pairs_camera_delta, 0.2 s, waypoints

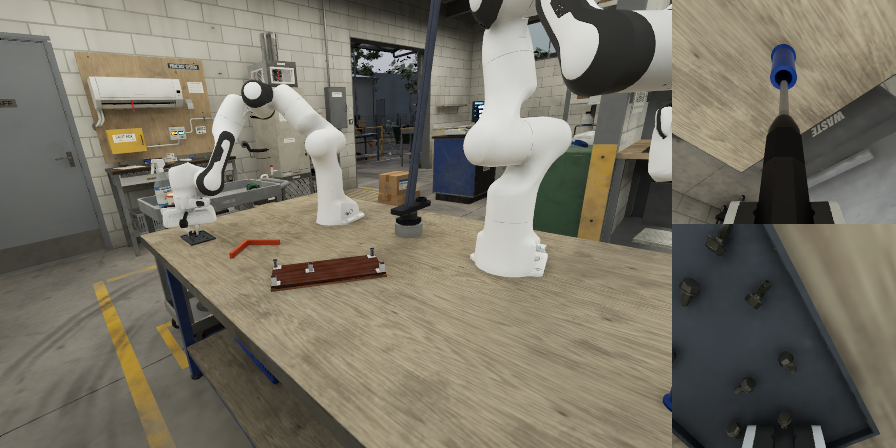R -597 35 1328, 7 95 30, -98 12 -15, 10. L 463 -20 352, 7 100 6, 100 -7 -3, 28. Camera 1168, -7 -95 -30

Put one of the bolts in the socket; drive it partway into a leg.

R: position x=+0 y=-1 z=+0 | L: position x=+0 y=-1 z=+0 grip=-28
